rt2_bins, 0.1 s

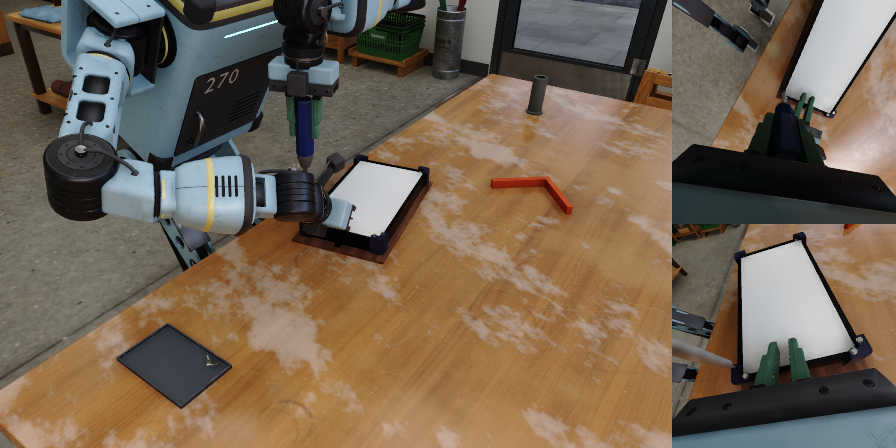R 455 -104 48, -14 76 -64, 98 18 0, 15. L 394 -124 224, -1 -1 -100, 92 38 -2, 30. Base. Camera 1008 -854 645, -50 67 -55, 80 60 0

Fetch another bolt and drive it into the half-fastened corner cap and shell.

0 128 128 128 128 128 128 221 128 128 127 128 128 128 255 128 128 128
